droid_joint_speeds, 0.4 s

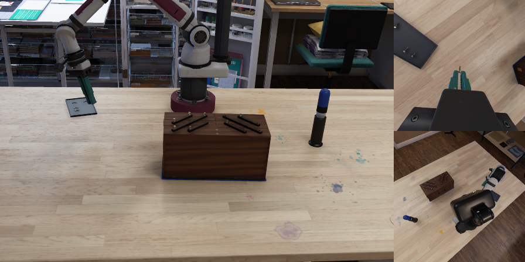R joints 74 42 90 -10 74 120, 148 -363 97, 9 28 -96, 64 72 27, 6. Camera 1669 -161 808, -87 9 -48, 8 100 4

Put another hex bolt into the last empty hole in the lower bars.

[-0.37, -0.08, -0.09, 0.19, 0.42, -0.67, 0.99]
